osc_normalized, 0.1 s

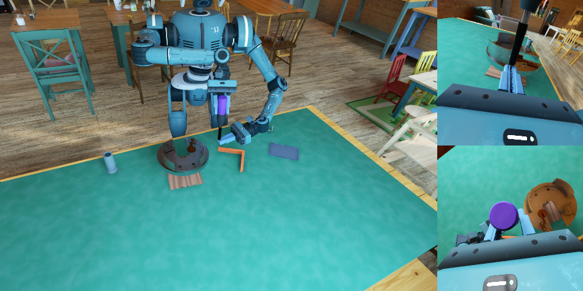R 533 29 303, 58 -5 -82, -9 -100 0, 35. L 528 38 143, 25 -95 -17, -97 -26 0, 3. Base. Camera 1368 -167 876, -73 17 -66, 18 98 6

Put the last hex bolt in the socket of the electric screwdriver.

[0.005, -0.010, 0.002, 0.000, 0.000, 0.000, 0.99, 0.000, 0.000, 0.000, 0.000, 0.000, 0.000, 0.99, 0.000, 0.000, 0.000]
